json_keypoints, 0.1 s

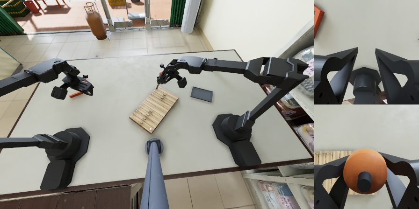R 377 -73 146, 34 42 -84, 77 -63 0, 38. L 302 342 149, 1 0 -100, -48 -88 -1, 34. Head -6 60. Camera -94 -7 652, 50 -5 -87, -10 -100 0
{"right": {"points": [335.6, -123.5, 247.2, 354.4, -55.2, 146.1, 399.0, -91.8, 146.2]}, "left": {"points": [301.1, 341.2, 269.4, 289.3, 318.1, 149.2, 315.3, 365.0, 149.6]}, "head": [-0.099, 1.047]}

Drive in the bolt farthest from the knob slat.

{"right": {"points": [335.7, -123.4, 243.8, 356.3, -56.5, 142.7, 397.3, -90.2, 142.8]}, "left": {"points": [301.1, 341.2, 269.2, 289.3, 318.2, 149.0, 315.2, 364.9, 149.4]}}
